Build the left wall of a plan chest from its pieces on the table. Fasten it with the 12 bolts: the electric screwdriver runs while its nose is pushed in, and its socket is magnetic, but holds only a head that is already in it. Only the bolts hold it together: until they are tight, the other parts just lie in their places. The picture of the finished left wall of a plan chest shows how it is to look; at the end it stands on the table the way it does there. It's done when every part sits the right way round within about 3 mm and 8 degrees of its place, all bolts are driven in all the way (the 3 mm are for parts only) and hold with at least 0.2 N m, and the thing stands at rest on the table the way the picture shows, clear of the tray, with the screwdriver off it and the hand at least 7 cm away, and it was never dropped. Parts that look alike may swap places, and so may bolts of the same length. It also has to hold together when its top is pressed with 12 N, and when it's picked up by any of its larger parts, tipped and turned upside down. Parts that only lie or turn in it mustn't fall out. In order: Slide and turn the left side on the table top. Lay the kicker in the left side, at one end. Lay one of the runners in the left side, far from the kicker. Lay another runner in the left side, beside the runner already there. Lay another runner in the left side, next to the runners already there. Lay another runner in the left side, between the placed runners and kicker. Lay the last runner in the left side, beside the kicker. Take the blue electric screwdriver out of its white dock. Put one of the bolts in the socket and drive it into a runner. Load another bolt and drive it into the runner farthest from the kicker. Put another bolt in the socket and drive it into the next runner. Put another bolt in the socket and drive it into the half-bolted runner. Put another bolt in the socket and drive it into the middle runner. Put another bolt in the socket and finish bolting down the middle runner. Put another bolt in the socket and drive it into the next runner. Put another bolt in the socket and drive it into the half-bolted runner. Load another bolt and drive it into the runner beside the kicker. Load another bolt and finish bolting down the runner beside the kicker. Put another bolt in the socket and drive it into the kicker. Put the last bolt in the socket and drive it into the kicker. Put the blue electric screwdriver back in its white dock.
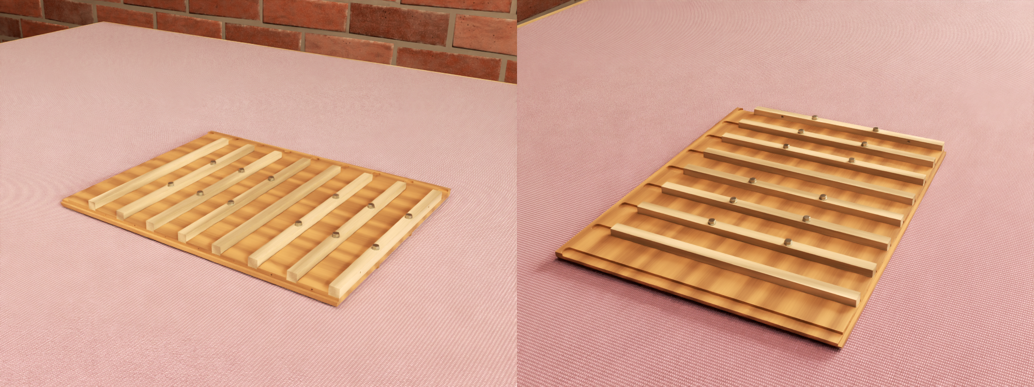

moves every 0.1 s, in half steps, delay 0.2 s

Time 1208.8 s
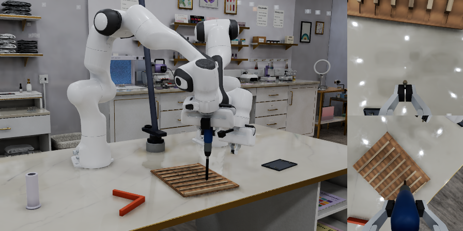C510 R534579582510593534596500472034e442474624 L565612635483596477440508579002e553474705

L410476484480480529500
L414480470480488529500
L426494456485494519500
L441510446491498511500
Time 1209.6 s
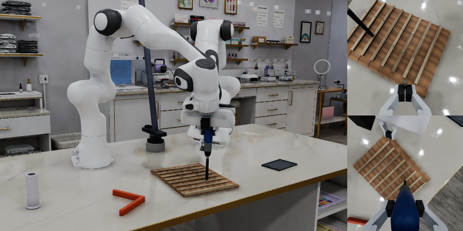C510 R534579582510593534596500472034e442474624 L531608623465581453420500560002e546475704

L461532444
L467532449
L475528460
L483526469
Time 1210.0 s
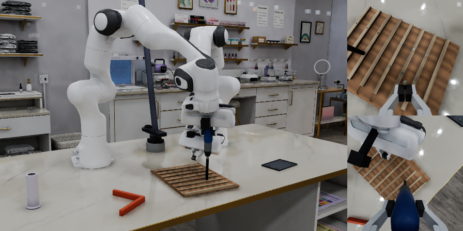C510 R534579582510593534596500472034e442474624 L521615611464581454420500561002e538484694

L490522480
L496520490e481518490
L499514496
L499512499e482510500
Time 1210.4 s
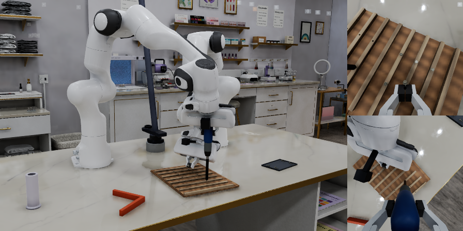C510 R534579582510593534596500472034e442474624 L517620604464581453421500561002e534491688

L501510499
L500508500e484506503
L501504499
Le486504505
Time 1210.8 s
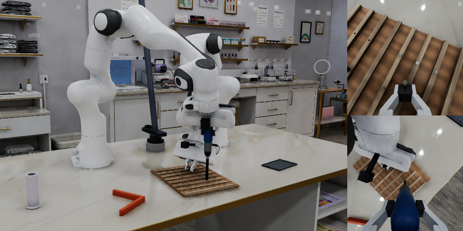C510 R534579582510593534596500472034e442474624 L517623604464581453421500561002e531493688

L501502499
hold
L500502500
hold
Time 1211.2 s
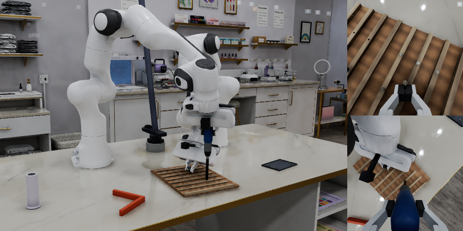C510 R534579582510593534596500472034e442474624 L517624604464581453421500561002e528493689

L500502500
L500504500
L500506500
L500508500
hold
L501510499
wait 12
R499506501
R499508501
R500510500
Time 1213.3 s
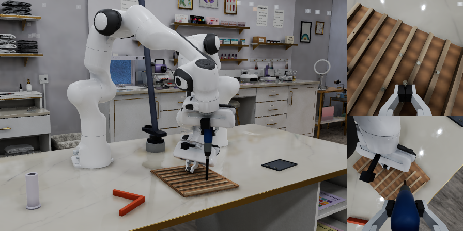C510 R534579582510593534596500472034e442474624 L517624604464581453421500561002e528494689

R500512500
R500512500
hold
hold
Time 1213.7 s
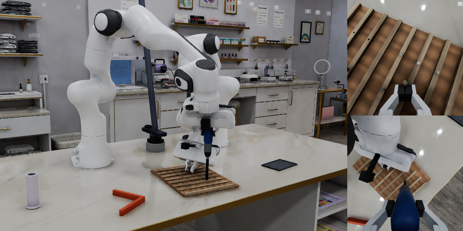C510 R534580582509593535596501472034e443474624 L517624604464581453421500561002e528494689

hold
R500510500
hold
hold
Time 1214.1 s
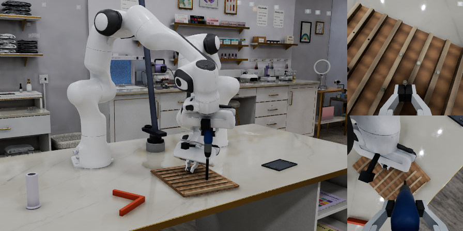C510 R534580582509593535596501472034e443474624 L517624604464581453421500561002e528494689

R500510503
hold
R500510503
R499510501
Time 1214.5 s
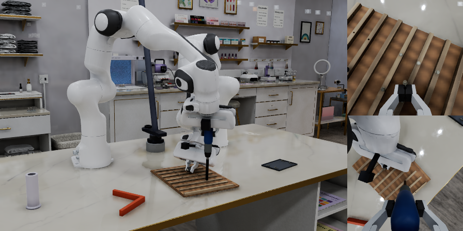C510 R534580582509593535596501472034e443474623 L517624604464581453421500561002e528494689

hold
hold
R499510501
hold
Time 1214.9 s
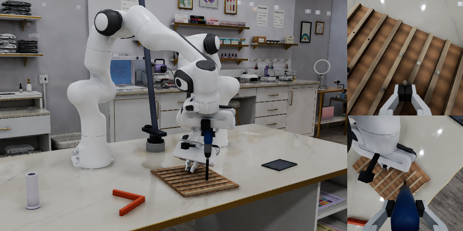C510 R534580582509593534596501472034e443474623 L517624604464581453421500561002e528494689

hold
hold
hold
hold
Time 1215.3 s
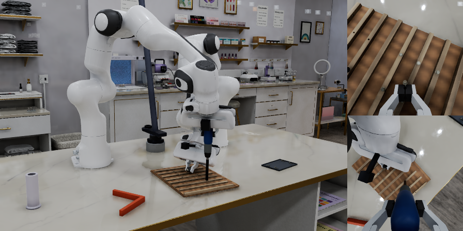C510 R534580582510593534596501472034e443474623 L517624604464581453421500561002e528494689

hold
hold
hold
hold
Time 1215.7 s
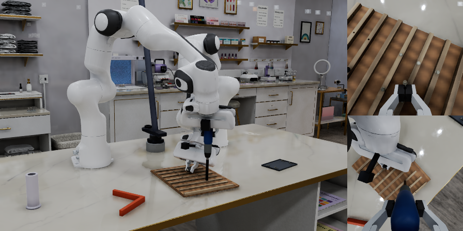C510 R534580582510593534596501472034e443474623 L517624604464581453421500561002e528494689

hold
hold
hold
hold
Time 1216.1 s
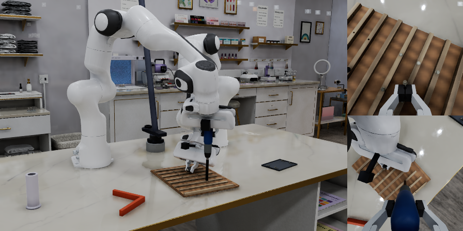C510 R534580582510593534596501472034e443474623 L517624604464581453421500561002e528494689

hold
hold
hold
hold
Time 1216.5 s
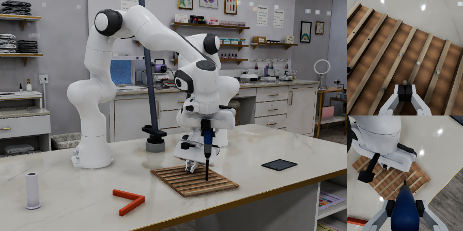C510 R534580582509594534596501472034e443474624 L517624604464581453421500561002e528494689

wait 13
R499506501
R499502501
R501496501
R501492501
R500486503
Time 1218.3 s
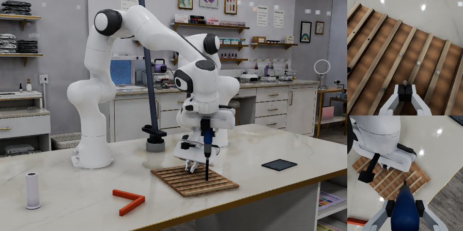C510 R534580582510593534596500472034e443474624 L517624604464581453421500561002e528494689

R499476501
R500472500500500500500 L500508500
R499480499 L500504500
R500488500 L503494503
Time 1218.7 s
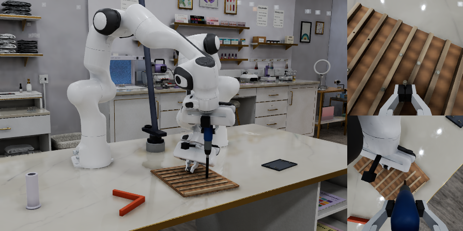C510 R534577582510594534596500472034e441473624 L517624604464581453421500561002e528494689

L507484507
L513470515
L521462524
L533458522499508501500
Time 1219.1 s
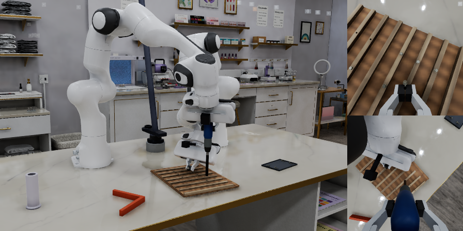C510 R534575582510594534596500472034e440472625 L518622605464581453421501561002e529492689

L547464514496520501500
R499494501 L563472505493534507500
R498486504 L571480498489546515500
R498474513502500496500 L575484494489550523500
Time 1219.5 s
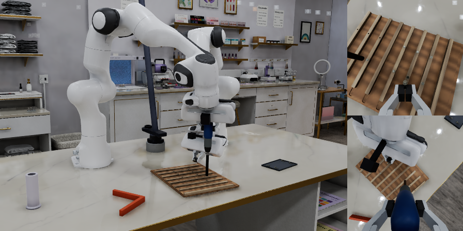C510 R534575582510594534596500472034e440472625 L525614608459579455427502568002e535485694

R497460524502500493500 L577482493485552532500
R494444538502500485500 L573482494485548537500e557522462
R493432552506498476500 L568482495485542540500
R492428560507498469500 L551486497487534533500
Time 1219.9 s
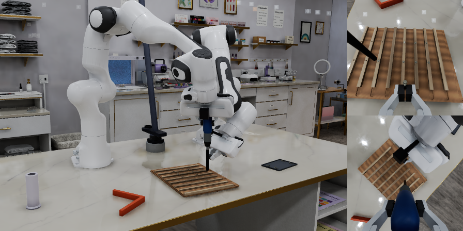C510 R533569586513593534596497472034e437471627 L541610607432566467456499590002e548483692

R492432563509500468500 L538490498490522525500
R497452554509502471500 L518494500493512517500
R501482537507500481500
R505506520505500490500
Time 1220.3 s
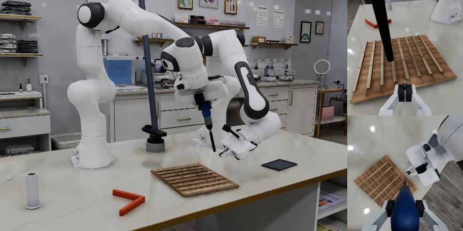C510 R532555598534586539593476471034e423466636 L550608607415548479477500597002e557489684

R508514509502500496500
R505512503
hold
hold
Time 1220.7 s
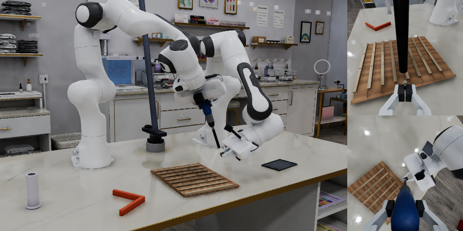C510 R533556602540582541591471470034e420465639 L551608607413546480477500597002e559490682

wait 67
R501502499
R506508500
R508514503
R508516503
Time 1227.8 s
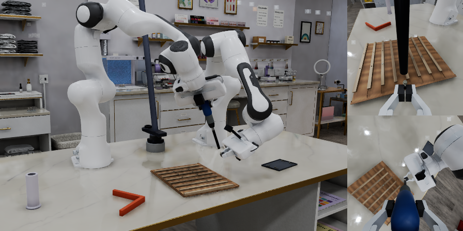C510 R533556602540582540591471470034e420465638 L551608607413546480477500597002e559490682

R507514502
R504512502
R503512503
R504512502
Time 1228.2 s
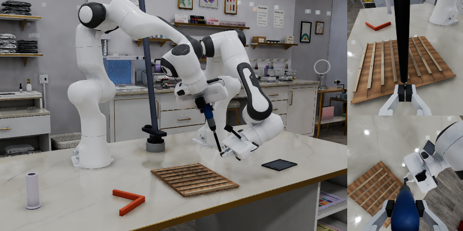C510 R535559603540582541591471470034e423466637 L551608607413546480477500597002e559490682

R505514503
R505514503 L499494499
R505512503
hold
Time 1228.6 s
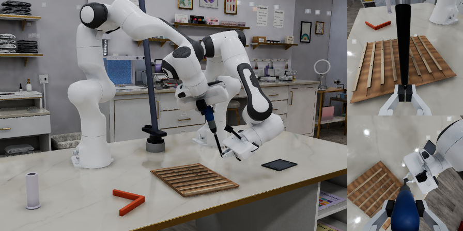C510 R536562603540582541591471470034e425466637 L551608607414546480477500597002e559491682

R501504501 L496494498
R496498501
R496494501
R497496500
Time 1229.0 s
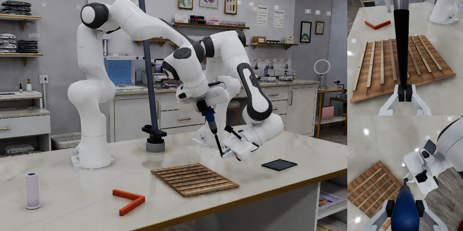C510 R536562603539583540591471470034e425466636 L551608607414547480477500597002e559490682

hold
hold
hold
hold
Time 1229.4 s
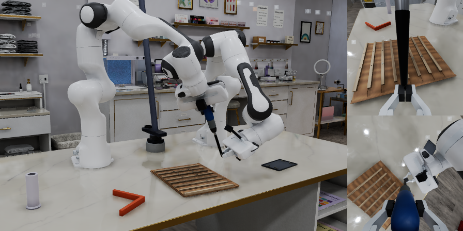C510 R535561603540582540591471470034e424466637 L551608607414546480477500597001e559490682

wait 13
R501504501
R503506503
R505510503
R507514502
R505514503
hold
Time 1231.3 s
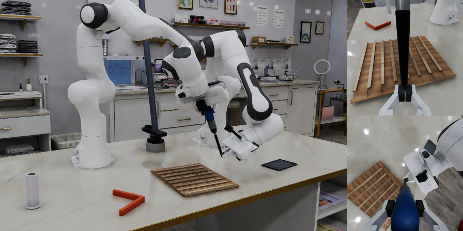C510 R536562603539583540591471470034e425466637 L551608607414546480477500597001e559490682

R499502501
R496492498 L496494498499500501505
R496492498
hold
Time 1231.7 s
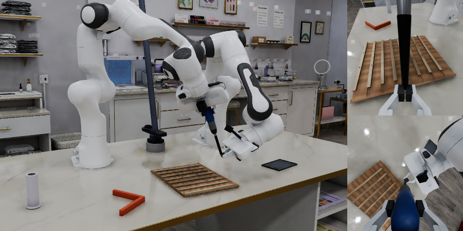C510 R536563603539583541591471471034e425466636 L551608607414546480477500597002e559490682

R500500500
L500500500
hold
hold
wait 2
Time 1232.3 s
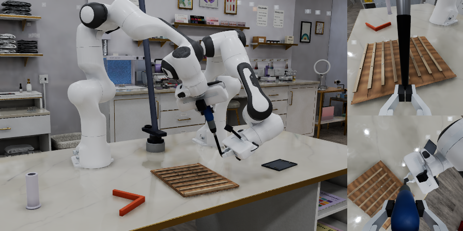C510 R535562603539583540591471470034e424466637 L551608607413546479477501597001e559490682

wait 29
L500500500500500500519
hold
hold
hold
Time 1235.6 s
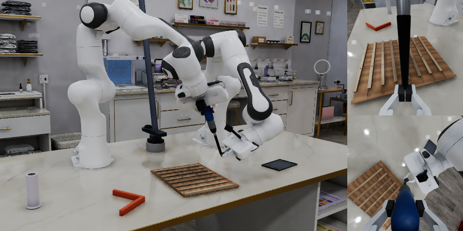C510 R535562603539582541591471470034e424466637 L551608607413546479477501597001e559490682

hold
hold
hold
hold
hold
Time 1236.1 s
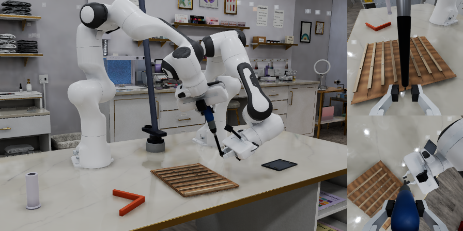C510 R535562603540582541591471470034e424466637 L551608607413546479477501597020e559490682

hold
L500498500
R496498498 L505494503
R492498497 L514490504
R481500488500500503500 L529484509502500496500
R472502474498500510500 L540476515502500490496
R463508450495500521500 L554470527503502473500
R460514428493498528500 L563470540504506456496
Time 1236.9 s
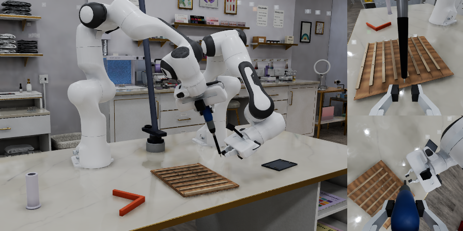C510 R534562602539583541591472471034e423466637 L554606608414547480477500597020e560489684

R457520413493500531500 L573472545505510442500
R456520408493500531500 L584478549504514435500
R462522419493500525500 L591484545499522436500
R471524435495500518500 L597492542496526442500e498476542
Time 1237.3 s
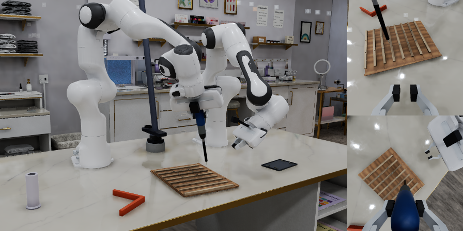C510 R525565589523590537595488472034e426467633 L567600615429568483481504598016e560479695

R484526461 L598500538496530450503
R494526484 L597504537497534457500
R499522496499500501500 L600508537496536463496
R499514499 L598512538498538467500
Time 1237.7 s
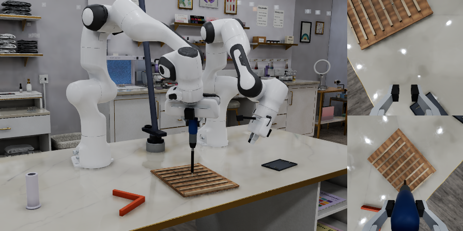C510 R519570575510594534596500472034e431469627 L586598624460591491501511599019e560473705

R500506500 L597516539497538470497
L593518541499540474500
L592528543498540477500
L590538543500538482500
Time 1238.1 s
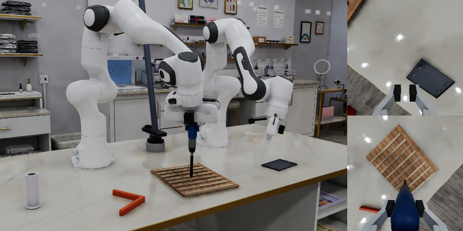C510 R518573574509594533596501472034e433469626 L607600632480598496530510595014e563473705

L584552543501538483500e511530452
L580558541501538486500
L571564541501534489500
L567562536500530492500
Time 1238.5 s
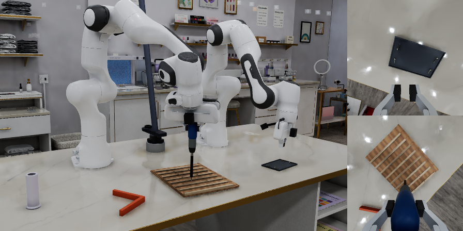C510 R519574575509594533596500472034e433469626 L626607641493600499557505582014e566477699

L548556527500522494500
L530548519499514496500
L512532511500506497500
L505518503
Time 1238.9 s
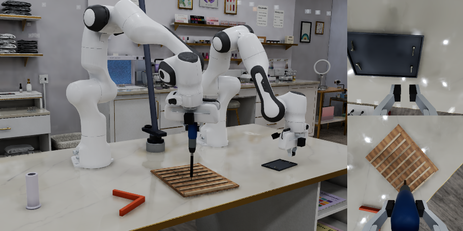C510 R519574575509594533596500472034e433469626 L639620648498600500574501567014e573485689

L500506497
hold
hold
hold
